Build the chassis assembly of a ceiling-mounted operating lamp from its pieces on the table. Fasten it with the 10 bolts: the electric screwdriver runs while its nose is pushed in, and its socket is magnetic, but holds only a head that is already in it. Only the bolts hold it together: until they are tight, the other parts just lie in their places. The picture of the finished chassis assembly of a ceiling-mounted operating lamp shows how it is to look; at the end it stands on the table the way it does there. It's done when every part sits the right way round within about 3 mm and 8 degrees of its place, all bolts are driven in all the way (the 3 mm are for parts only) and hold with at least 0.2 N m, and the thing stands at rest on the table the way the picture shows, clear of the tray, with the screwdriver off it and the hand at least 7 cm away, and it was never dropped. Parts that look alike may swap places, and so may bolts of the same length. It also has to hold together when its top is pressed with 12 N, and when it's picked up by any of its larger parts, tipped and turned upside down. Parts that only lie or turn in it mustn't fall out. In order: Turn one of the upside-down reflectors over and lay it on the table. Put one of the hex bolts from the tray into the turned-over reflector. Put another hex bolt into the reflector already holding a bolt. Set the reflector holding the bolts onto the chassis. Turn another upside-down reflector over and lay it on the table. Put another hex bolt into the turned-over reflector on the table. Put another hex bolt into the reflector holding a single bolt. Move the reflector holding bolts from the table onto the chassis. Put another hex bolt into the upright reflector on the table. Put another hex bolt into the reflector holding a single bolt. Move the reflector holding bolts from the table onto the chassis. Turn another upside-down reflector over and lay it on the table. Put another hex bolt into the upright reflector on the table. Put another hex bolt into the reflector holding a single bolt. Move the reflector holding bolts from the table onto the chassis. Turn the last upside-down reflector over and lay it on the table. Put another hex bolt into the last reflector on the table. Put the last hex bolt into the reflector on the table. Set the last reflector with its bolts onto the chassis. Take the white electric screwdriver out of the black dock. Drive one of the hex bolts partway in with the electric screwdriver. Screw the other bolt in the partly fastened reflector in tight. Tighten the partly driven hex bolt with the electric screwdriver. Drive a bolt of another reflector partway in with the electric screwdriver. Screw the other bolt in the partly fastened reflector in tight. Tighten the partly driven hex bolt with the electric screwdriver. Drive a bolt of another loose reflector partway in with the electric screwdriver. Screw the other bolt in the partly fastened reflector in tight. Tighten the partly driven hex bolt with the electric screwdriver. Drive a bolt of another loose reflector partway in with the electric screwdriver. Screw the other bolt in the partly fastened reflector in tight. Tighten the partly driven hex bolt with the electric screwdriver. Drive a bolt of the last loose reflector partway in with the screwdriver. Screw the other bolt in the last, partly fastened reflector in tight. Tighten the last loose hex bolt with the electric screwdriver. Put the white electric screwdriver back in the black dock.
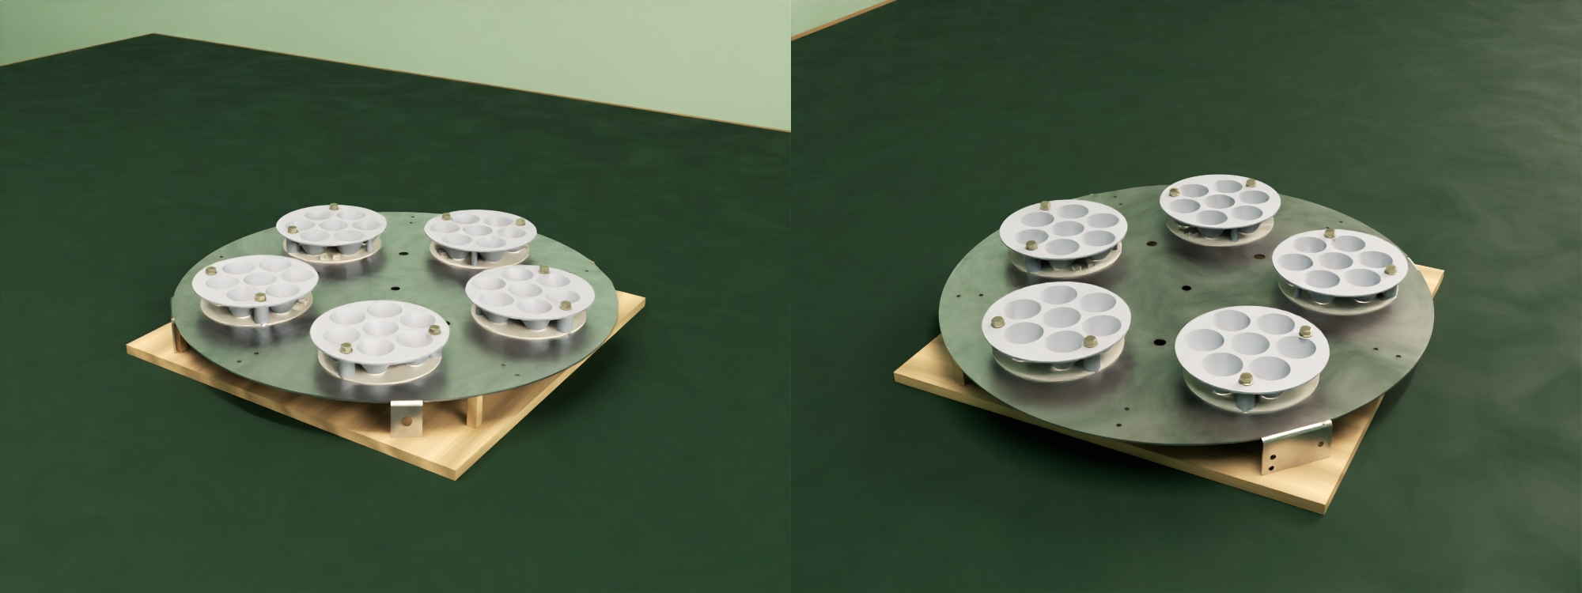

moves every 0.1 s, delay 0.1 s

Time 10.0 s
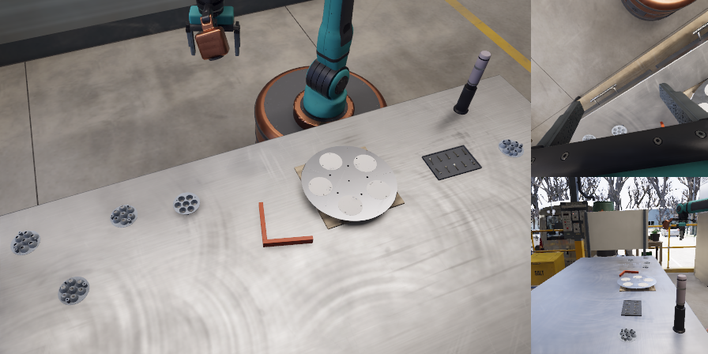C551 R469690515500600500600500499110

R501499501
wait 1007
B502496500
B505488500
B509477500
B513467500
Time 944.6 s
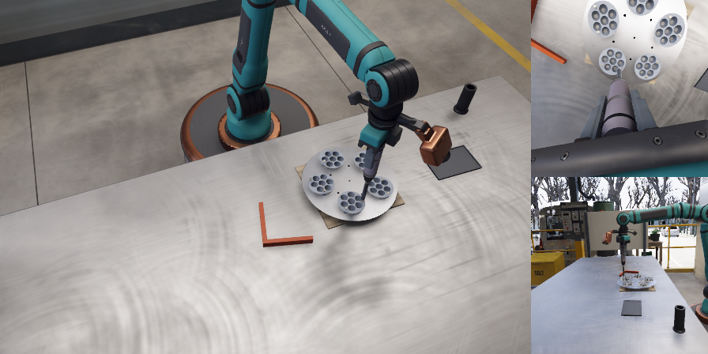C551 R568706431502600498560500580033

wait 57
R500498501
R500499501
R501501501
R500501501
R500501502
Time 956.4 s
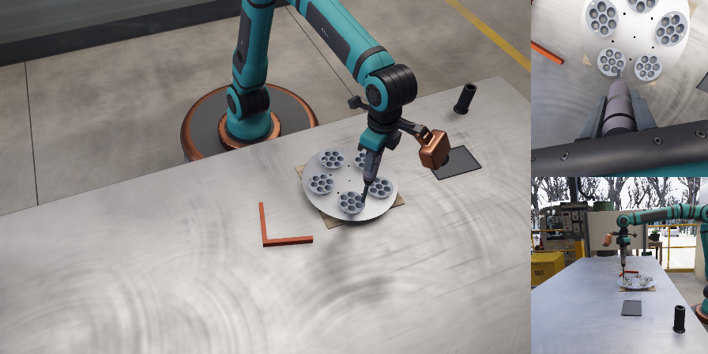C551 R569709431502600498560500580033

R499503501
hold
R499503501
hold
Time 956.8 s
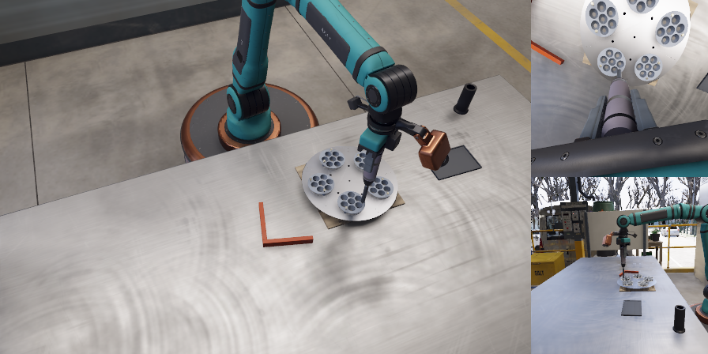C551 R569710431502600498560500580033

hold
hold
hold
hold
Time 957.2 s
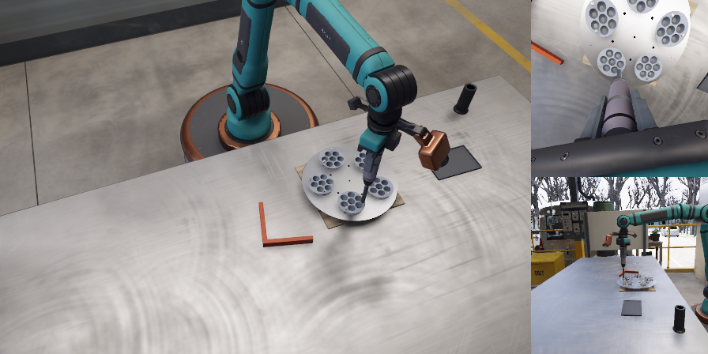C551 R569710431502600498560500580033

hold
R499502501
hold
hold
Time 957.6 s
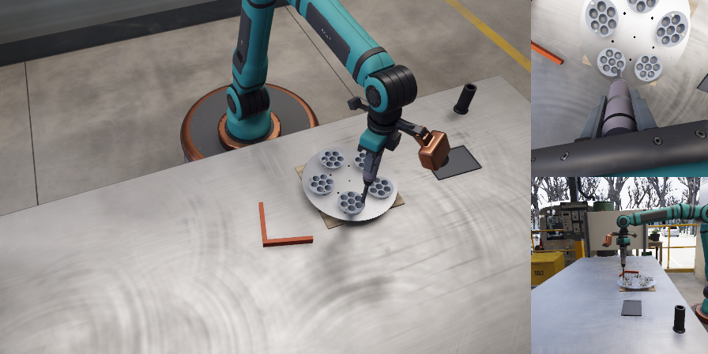C551 R569710431502600498560500580033

hold
hold
hold
hold
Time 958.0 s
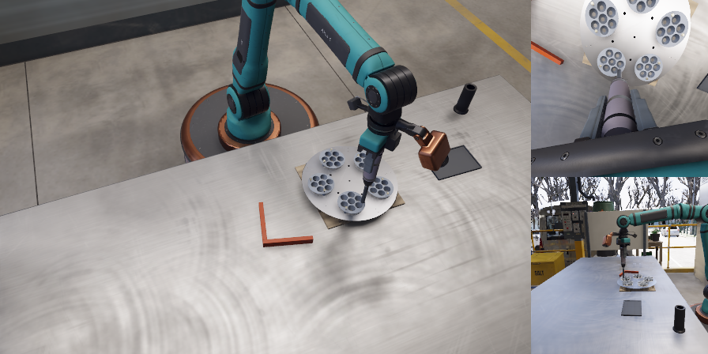C551 R569710431502600498560500580033

hold
hold
hold
hold
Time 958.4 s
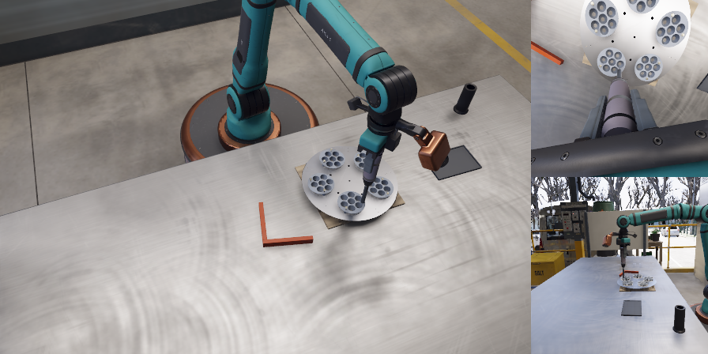C551 R569710431502600498560500580033

hold
hold
hold
hold
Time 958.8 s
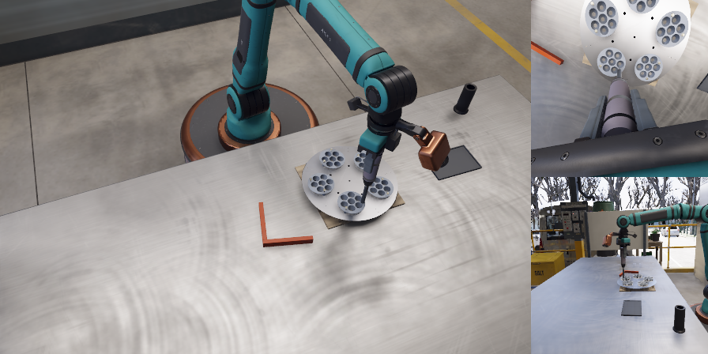C551 R569710431502600498560500580033

hold
hold
hold
hold
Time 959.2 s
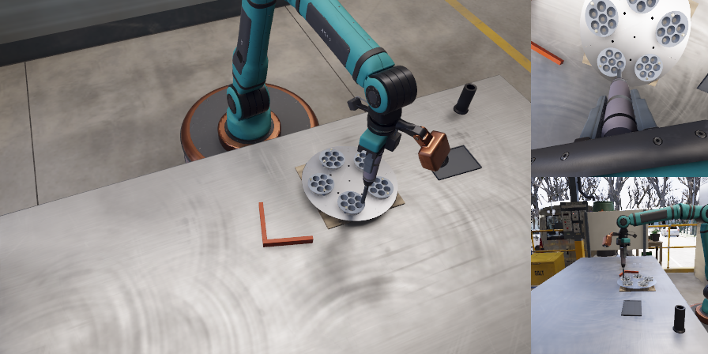C551 R569710431502600498560500580033

hold
hold
hold
hold
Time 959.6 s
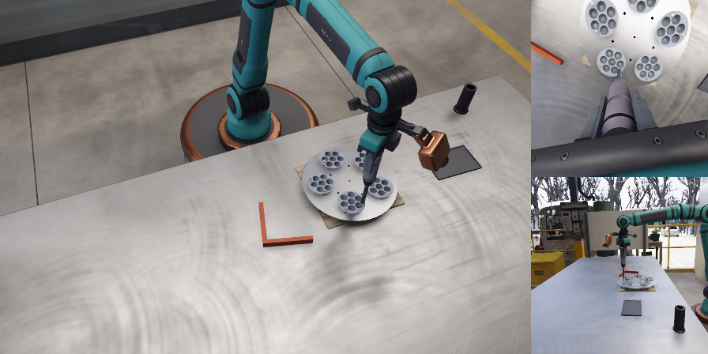C551 R569710431502600498560500580033

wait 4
R498500501
R495500499501500497500
R492499497503500494500
R488500496504500492500
R487501495504500491500
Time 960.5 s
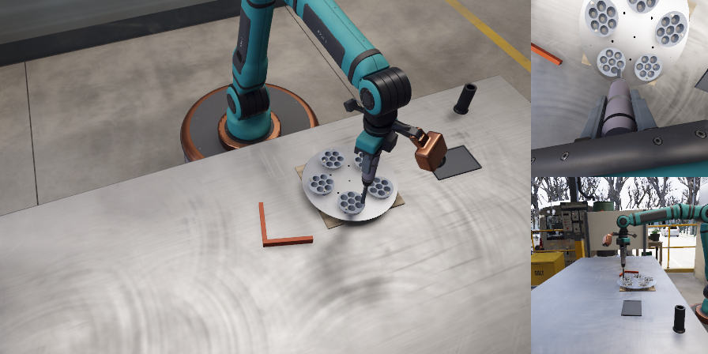C551 R567710430507600501560495580033

R486502495504500490500
R486502495505500490500
R486503495505500490500
R487503495505500490500
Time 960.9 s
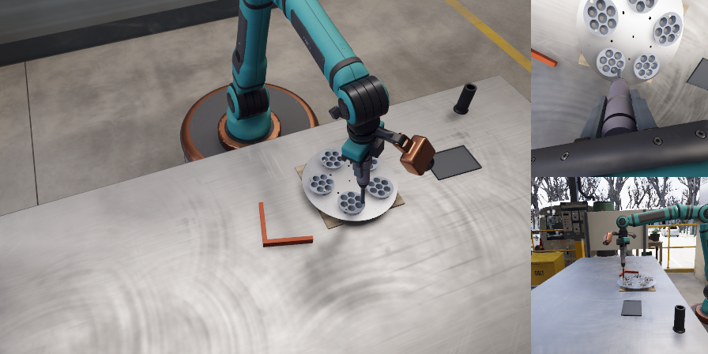C551 R563711428519598506559484579033

R487503495504500490500
R486503495504500490500
R486503495504500490500
R487503495504500491500
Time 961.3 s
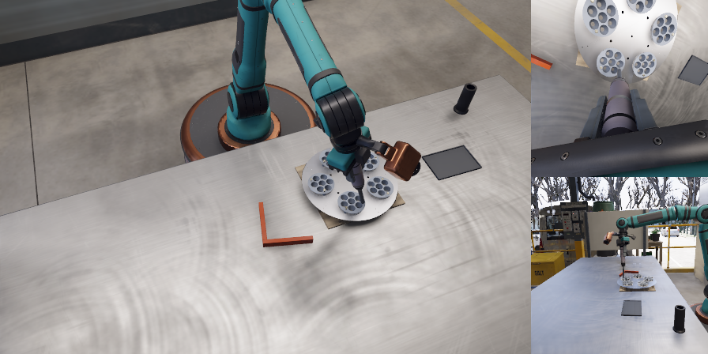C551 R557712426533594513555470578033

R488502495504500492500
R489501496503500493500
R491498497502500496500
R494494499
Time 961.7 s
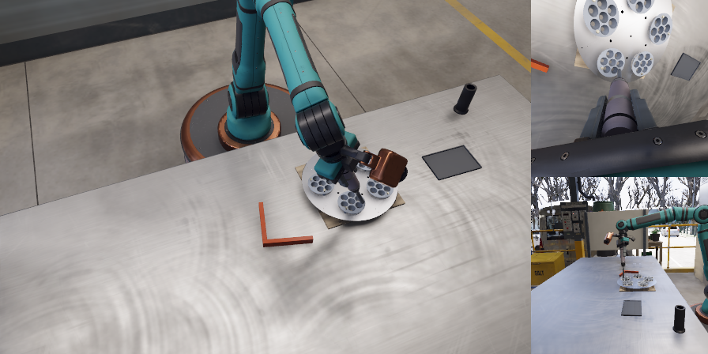C551 R554713424540590517553462576033

R496490500500500501500
R498487501499500502500
R500486501498500505500
R502485502496501508500
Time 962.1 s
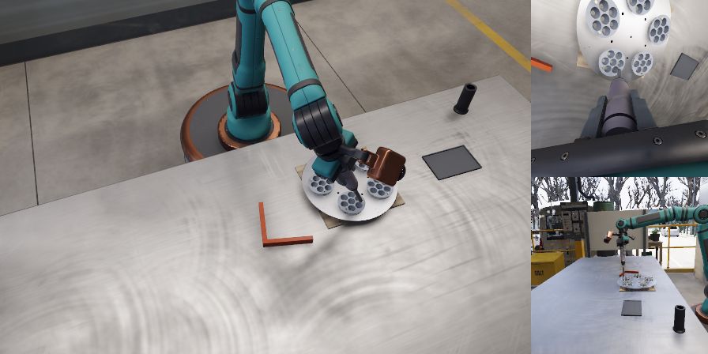C551 R553710424538591516553464576033

R503483503494501511500
R505481504493501514500
R505484505492500516500
R506487505492500517500
